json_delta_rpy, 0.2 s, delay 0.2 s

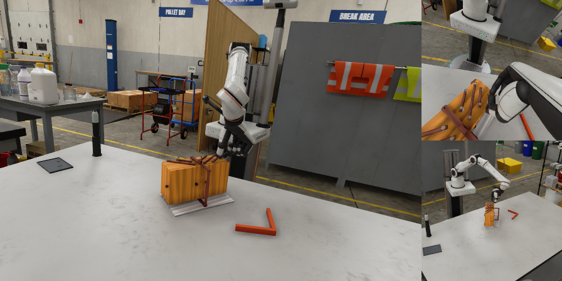R 553 236 159, 9 -26 -96, -98 13 -13, 0, tips 24 56 155, 26 77 157, 9 62 101, -14 58 90, -30 56 81. Base. Camera 1333 654 503, -81 -50 -30, -55 83 10

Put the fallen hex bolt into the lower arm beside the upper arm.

{"arm": {"position": {"x": -0.2, "y": 0.1, "z": 13.8}}}
